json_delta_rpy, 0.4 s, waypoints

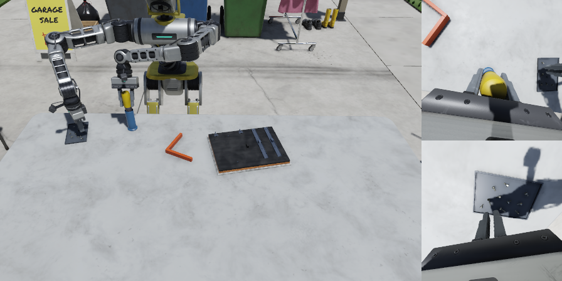R 437 -376 47, 0 0 -100, -82 -57 0, 10. L 384 -157 148, 37 0 -93, -1 -100 0, 37. Base. Camera 1570 228 978, -75 0 -66, -1 100 0

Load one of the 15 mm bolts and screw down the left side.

{"right": {"position": {"x": 7.8, "y": -11.1, "z": -25.8}, "rotation": {"roll": 0.0, "pitch": 0.0, "yaw": -1.2}}, "left": {"position": {"x": -2.1, "y": 2.8, "z": 60.8}, "grip": 0.25}}
